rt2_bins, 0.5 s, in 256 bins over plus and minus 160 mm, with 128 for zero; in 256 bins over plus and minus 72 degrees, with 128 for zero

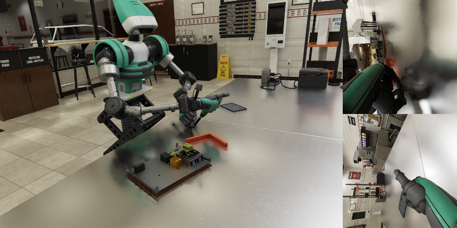R 584 -44 167, -17 96 20, 83 25 -50, 0, tips 66 95 80, 22 44 76, 5 41 75, -12 40 73, -29 45 75. L 494 -105 3, 75 0 -66, 0 100 0, 0, tips 18 -38 106, 20 -51 108, 6 -45 65, -10 -42 58, -21 -41 53. Base. Camera 1033 -1159 484, -51 80 -32, 85 52 -6

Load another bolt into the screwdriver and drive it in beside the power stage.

0 127 128 126 128 128 128 255 128 128 128 128 128 128 128 128 128 128 128 128 128 128 128 128 128 128 128 128 128 255 128 128 128 128 128 128 128 128 128 128 128 128 128 128 128 128 128 128
